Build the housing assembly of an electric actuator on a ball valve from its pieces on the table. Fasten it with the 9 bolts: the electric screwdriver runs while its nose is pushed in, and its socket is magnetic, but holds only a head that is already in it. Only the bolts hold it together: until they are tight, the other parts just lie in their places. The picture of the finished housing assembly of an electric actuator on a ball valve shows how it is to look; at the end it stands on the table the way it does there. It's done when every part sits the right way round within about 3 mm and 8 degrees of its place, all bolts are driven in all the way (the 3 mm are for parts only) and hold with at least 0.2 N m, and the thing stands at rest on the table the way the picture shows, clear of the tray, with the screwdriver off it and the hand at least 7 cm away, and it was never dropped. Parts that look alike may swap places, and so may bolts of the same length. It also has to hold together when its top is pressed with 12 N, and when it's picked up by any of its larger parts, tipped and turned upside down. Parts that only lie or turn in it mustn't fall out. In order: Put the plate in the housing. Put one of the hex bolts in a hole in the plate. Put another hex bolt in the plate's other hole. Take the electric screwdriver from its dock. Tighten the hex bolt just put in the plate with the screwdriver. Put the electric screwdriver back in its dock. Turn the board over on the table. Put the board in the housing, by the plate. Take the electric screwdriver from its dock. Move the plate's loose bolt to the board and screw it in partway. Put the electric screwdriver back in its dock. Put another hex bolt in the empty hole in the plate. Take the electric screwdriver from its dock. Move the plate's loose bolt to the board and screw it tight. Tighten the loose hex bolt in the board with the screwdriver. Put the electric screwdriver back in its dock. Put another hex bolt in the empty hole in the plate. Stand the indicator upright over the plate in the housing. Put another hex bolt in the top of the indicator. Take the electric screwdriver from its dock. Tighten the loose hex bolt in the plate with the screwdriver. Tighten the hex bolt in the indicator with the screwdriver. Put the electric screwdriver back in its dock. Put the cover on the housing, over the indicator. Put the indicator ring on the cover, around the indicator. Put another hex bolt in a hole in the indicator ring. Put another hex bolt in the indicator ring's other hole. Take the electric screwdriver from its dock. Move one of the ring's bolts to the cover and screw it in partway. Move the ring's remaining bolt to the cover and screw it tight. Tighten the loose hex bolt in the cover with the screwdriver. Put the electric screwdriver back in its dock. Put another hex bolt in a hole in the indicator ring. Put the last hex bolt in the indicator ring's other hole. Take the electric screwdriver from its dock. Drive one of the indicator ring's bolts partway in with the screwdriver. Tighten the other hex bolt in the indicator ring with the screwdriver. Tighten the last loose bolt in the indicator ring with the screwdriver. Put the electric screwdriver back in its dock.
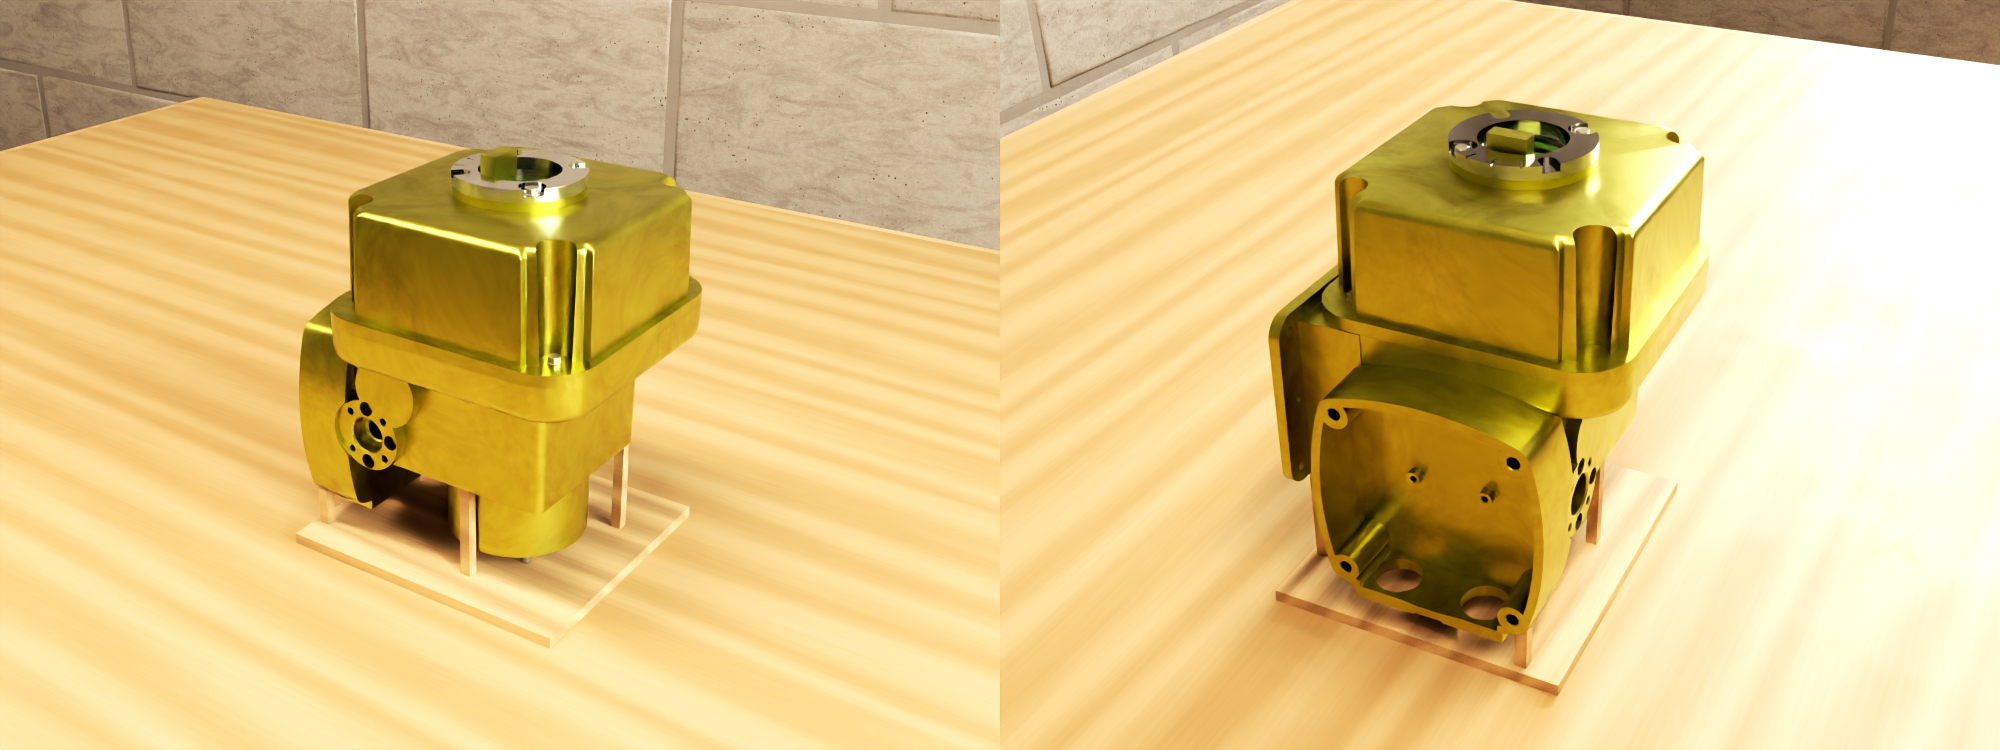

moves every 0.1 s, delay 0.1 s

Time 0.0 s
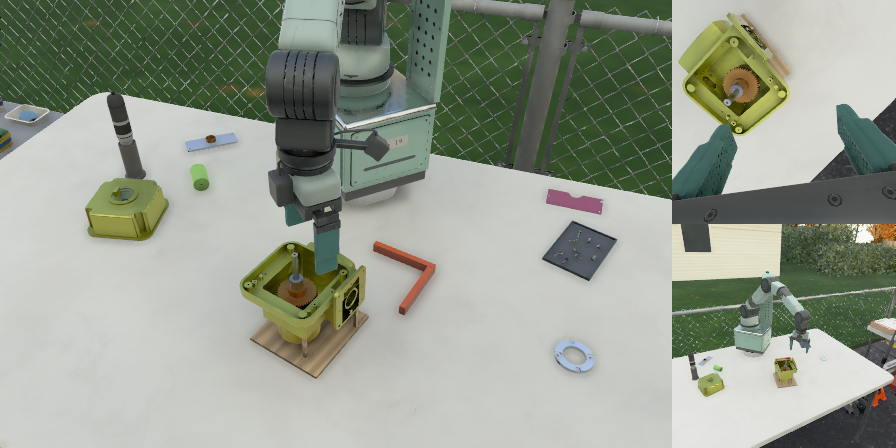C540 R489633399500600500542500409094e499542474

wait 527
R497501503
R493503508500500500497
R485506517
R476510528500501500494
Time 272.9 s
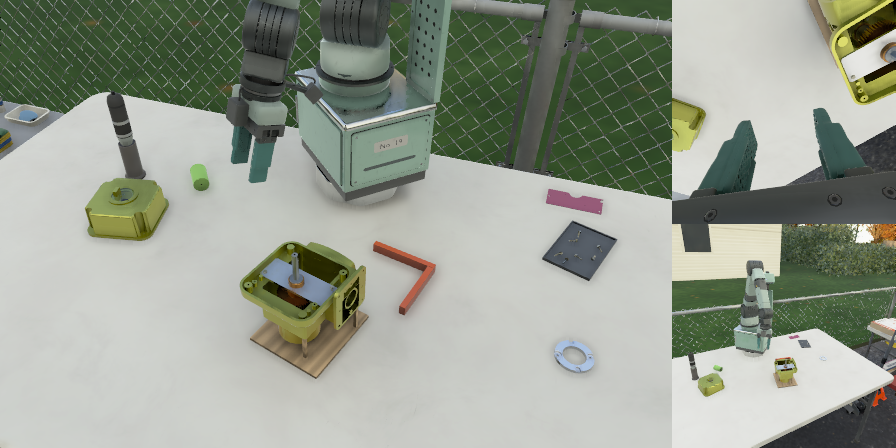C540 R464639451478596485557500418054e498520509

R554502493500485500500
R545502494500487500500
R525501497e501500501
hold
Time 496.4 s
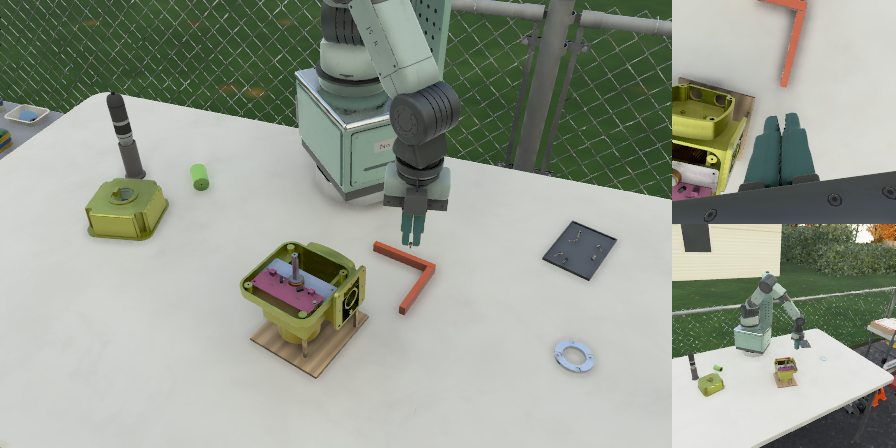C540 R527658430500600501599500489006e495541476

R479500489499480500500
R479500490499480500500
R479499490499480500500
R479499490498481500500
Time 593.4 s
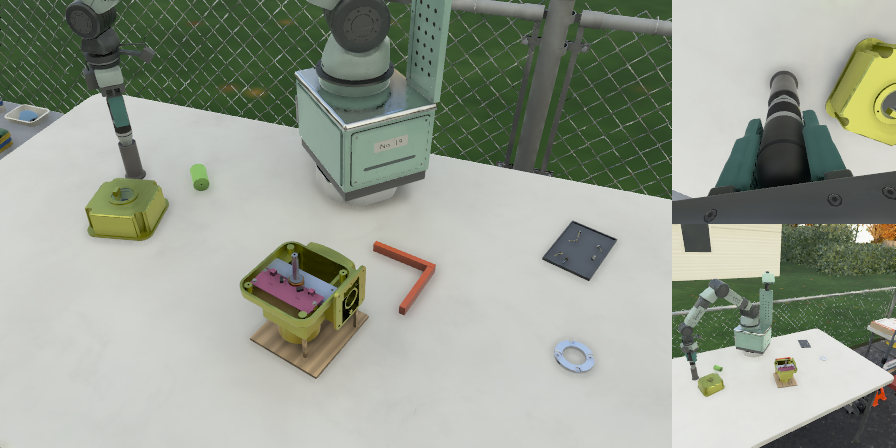C540 R379665538500600500541500409036e437549528

R500503500
R500499500
hold
hold
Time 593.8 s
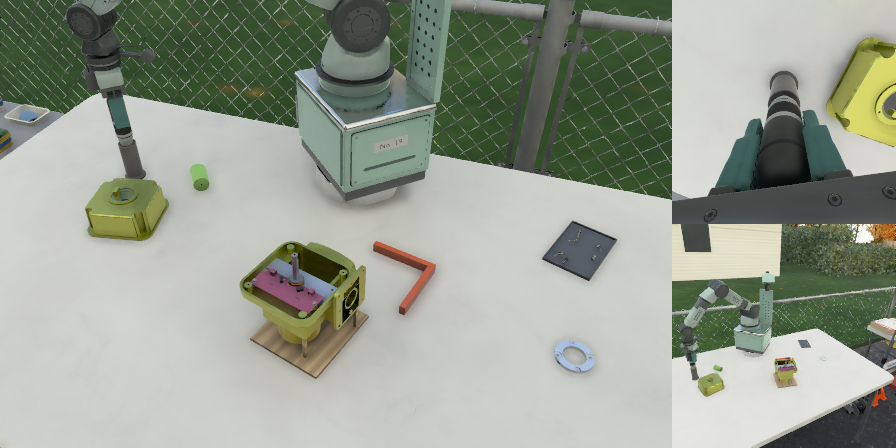C540 R379666538500600500541500409036e437550528

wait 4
R501500500500500500518
hold
hold
hold
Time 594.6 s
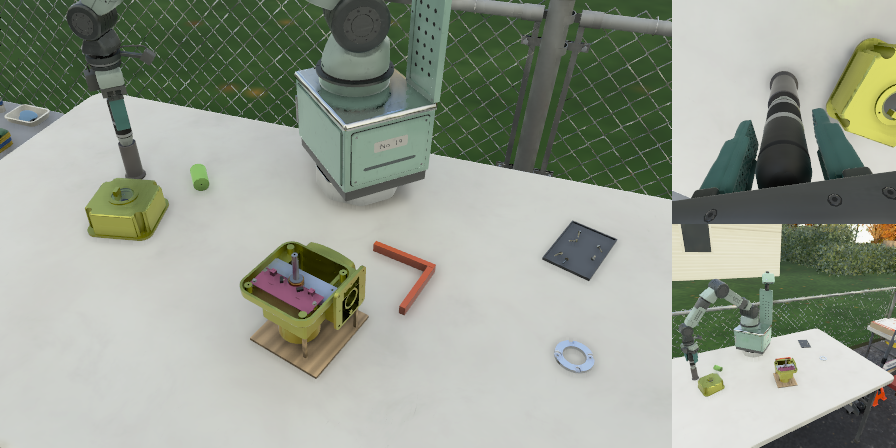C540 R380666538500600500541500409054e437550528

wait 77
R500495500
R500489501
R500478501
R499466500
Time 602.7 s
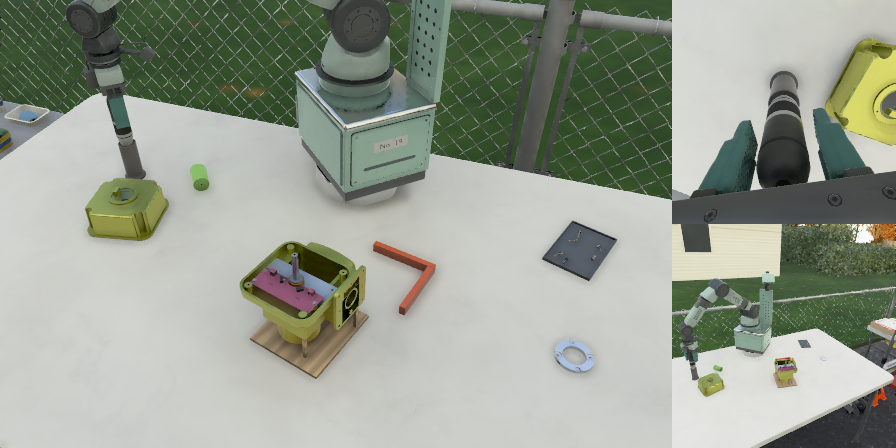C540 R380664538500600500541500409054e438549528

R500458499
R501454498500499500503
R509461491500496499500
R519470481501493499500
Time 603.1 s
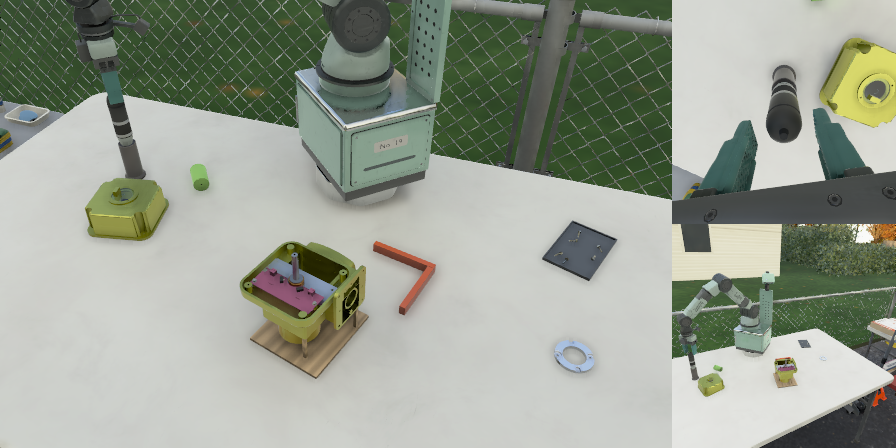C540 R380647538500600500542500409054e445541528

R528483471501491499495
R532493462501491498494
R534500458501491498500
R535500455501491498500
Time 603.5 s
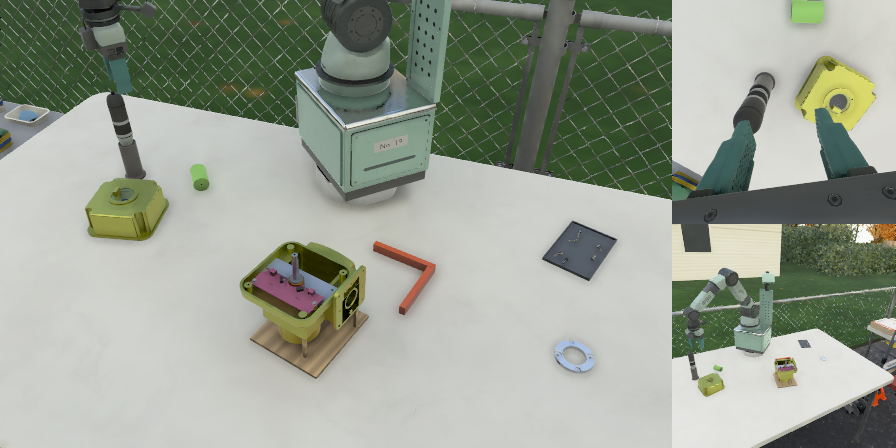C540 R390639527502600501552500414056e455533524

R535499456501491498500
R534498457501491498500
R535499457501490499500
R536501456501490499497
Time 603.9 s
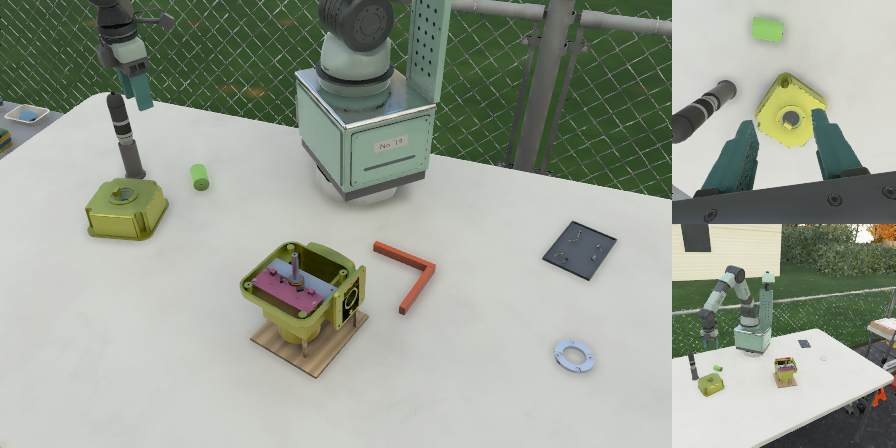C540 R404639508504600503563500422051e464529518

R535501455501491498507
R534501455501491498500
R535500456501491498500
R536499457501491499500
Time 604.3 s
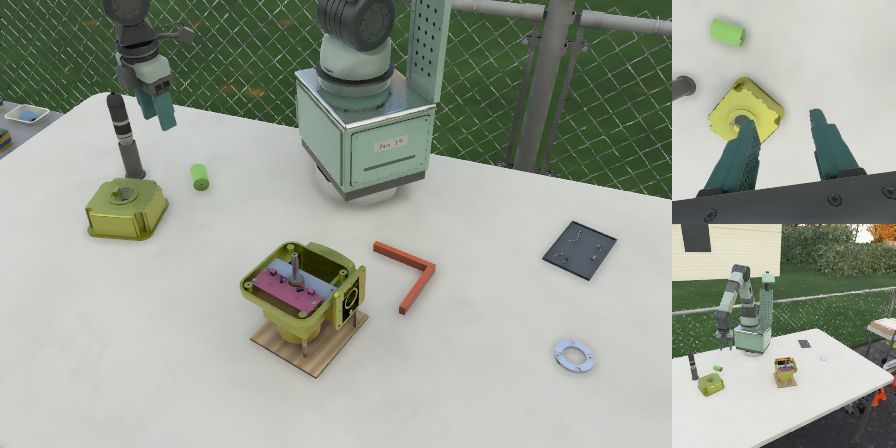C540 R419639490505600506573500431048e472527512

R537499457501490499500
R538500458501490499496e516500484
R539500463501491499500
R542500469501491499495
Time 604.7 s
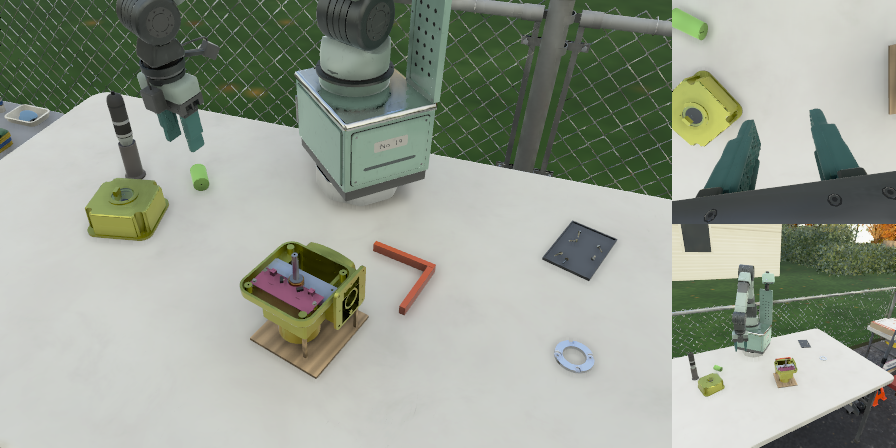C540 R434639472505600508582501442048e478526506

R545500473501491498500
R547501477501491498500
R550501482501491499500
R554500485501490499500
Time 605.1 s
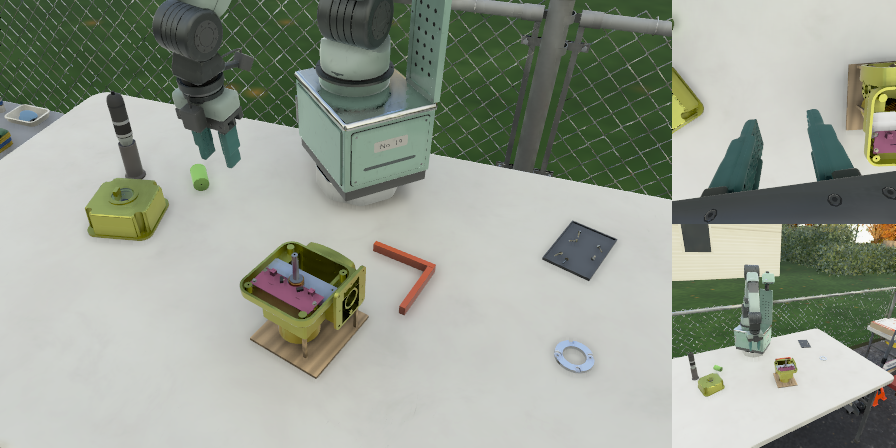C540 R452639460506599511588500453043e485526502

R554499487501490499500
R553499487502491499497
R553500486502491499500
R554501484502491499496
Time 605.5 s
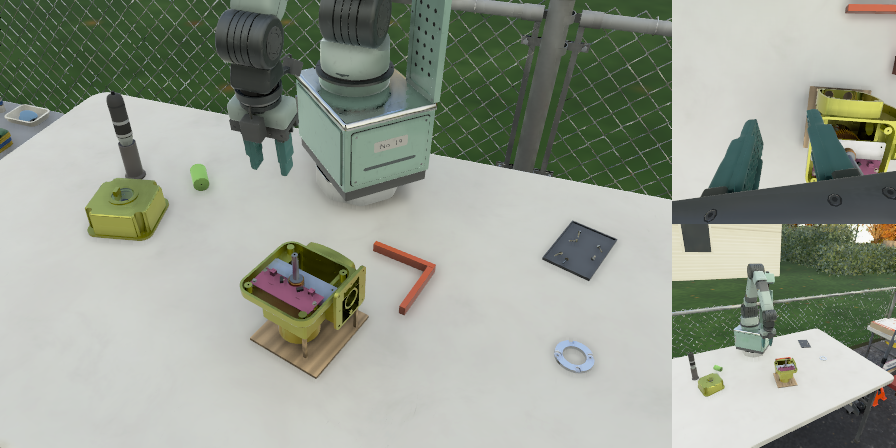C540 R474639453505599513594500466043e493524501

R554501484501491499500
R552500485501491499500
R554500486501491499500
R554500488502491500500
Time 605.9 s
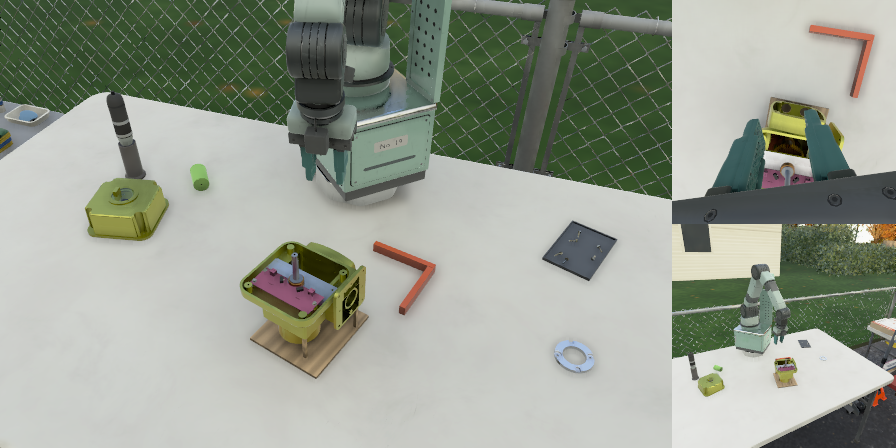C540 R497639447504599516598500479039e500525497

R553500491502491500503
R554500493502490499500
R553500499501490499500e522504493
R553499506501491500494
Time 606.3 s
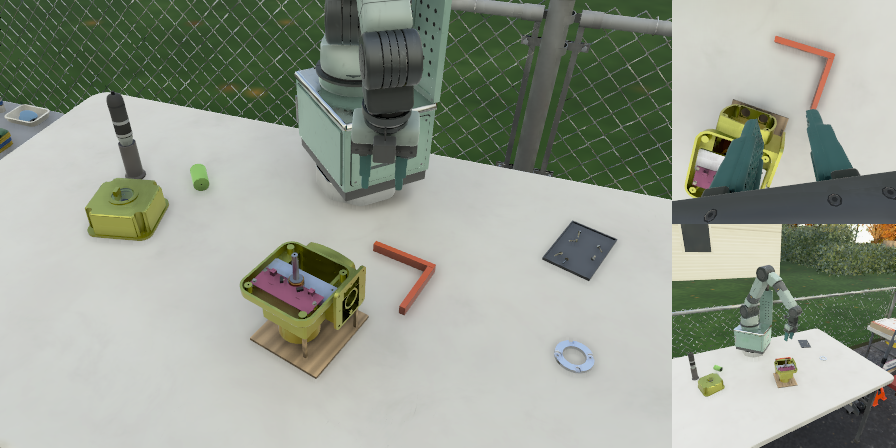C540 R519639443501598519600500492042e507528492

R553499512502491500500e515502497
R550500516502491500500e507504494
R550501518502491500500e506505494
R553500520501490500500e509506492
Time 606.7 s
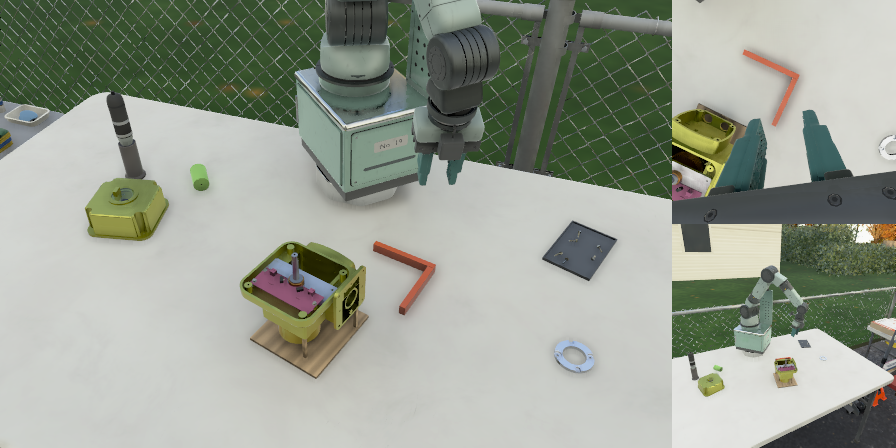C540 R541639446498598522600500506036e514529490

R553500522502490499500
R552498523502491499500e515508492
R551498523502491500503e516510490
R551499522501491500500
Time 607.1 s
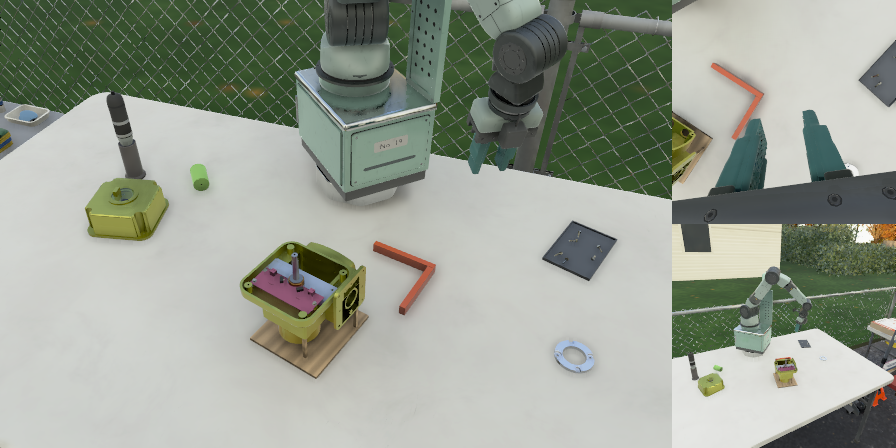C540 R563638455495597523598500520036e519532487

R553500522502491500500
R554500521502491500495e529517489
R551503519502491501500
R547506517501491500500
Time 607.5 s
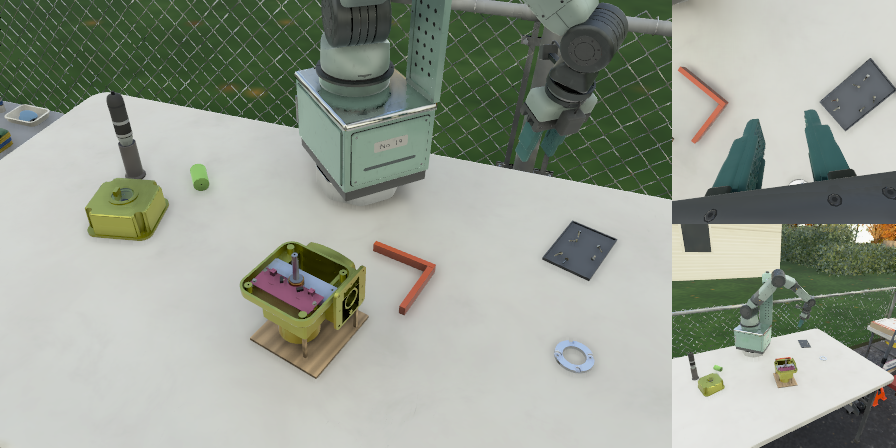C540 R585638464491596525594500533039e530537483

R533506512501493500500e520518490
R515503505e503514486
R502501500e491511484
Re488510484
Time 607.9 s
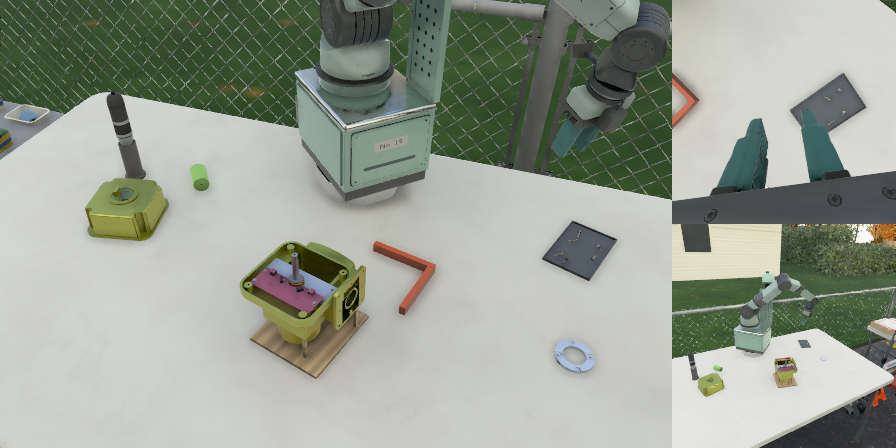C540 R599640469488596525591500542034e538545478

R503503501500499500500e493513485
R515511502501496500500
R527523504501493500500
R529535504501491501500
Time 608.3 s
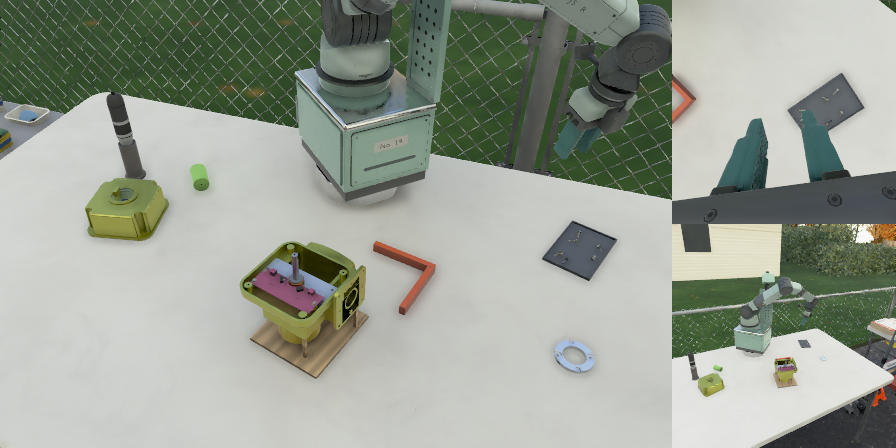C540 R601642469488596525590500543034e537551472

R523543501501491501500
R519548498501491501500e527541489
R516550495501490500500
R516553494501490500500
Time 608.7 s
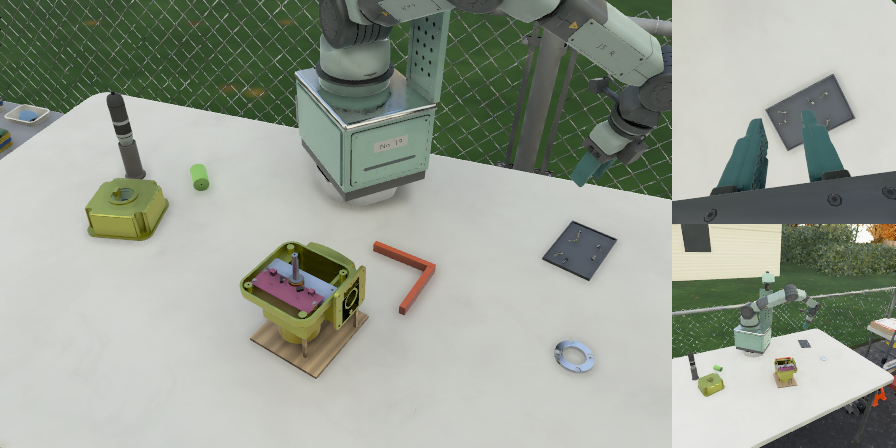C540 R612658470483595525584500555034e550566468

R516553493501491501500
R516550494501491501500
R515549496501491501500
R513541497500493500500
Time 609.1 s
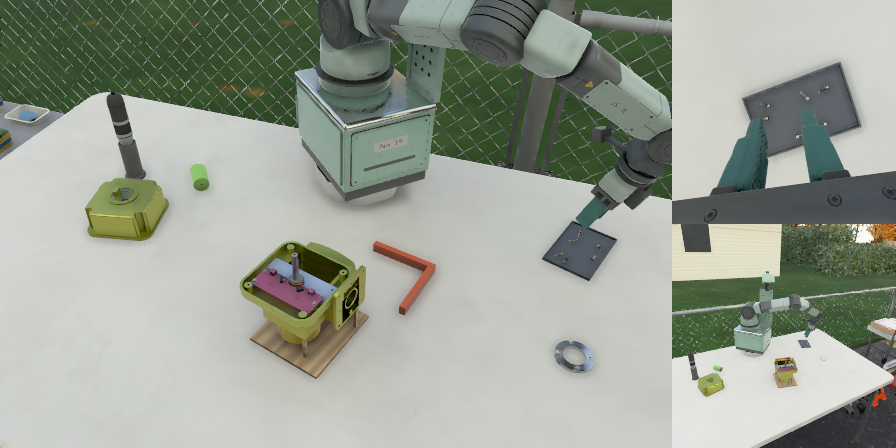C540 R618680467478594525575500566034e561586467

R510533498500495500500
R507523498500497500500e508526503
R503515498500498500500
R501508499
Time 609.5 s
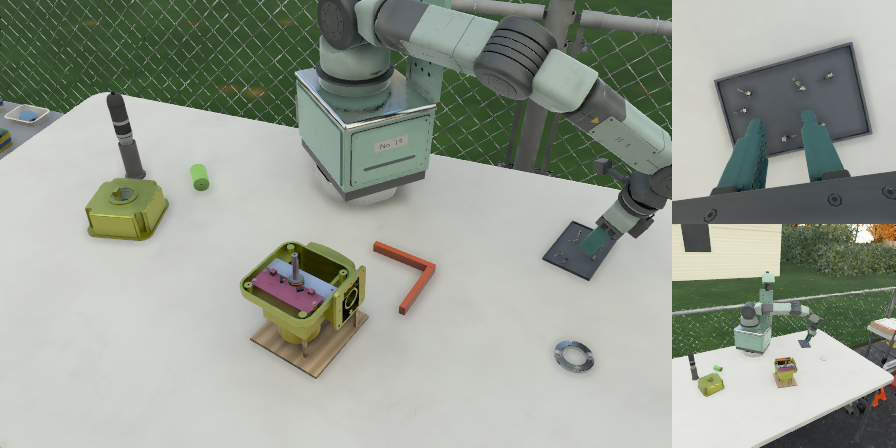C540 R623695466475594524570500572034e568600470

hold
hold
hold
hold
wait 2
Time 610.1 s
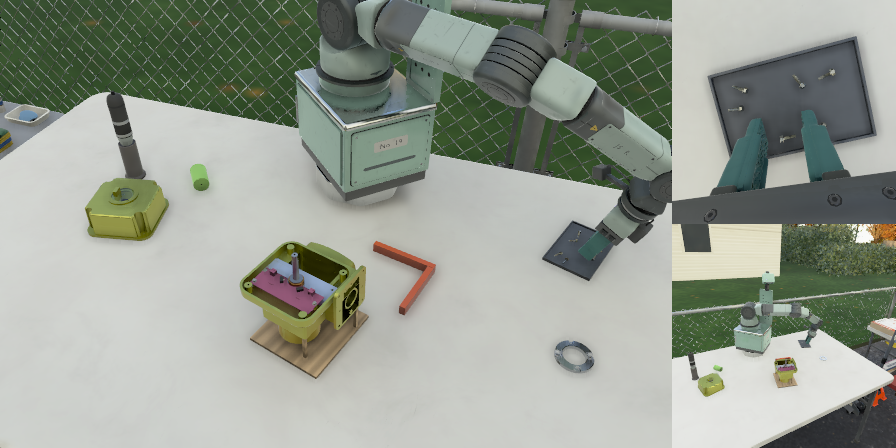C540 R623697466475594524569500572034e568602470

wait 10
R500500500500500500496
R500501500500499500500
R500502501500498500489
R500504501500497500500
R500504500500497500500
R500504500e498506498
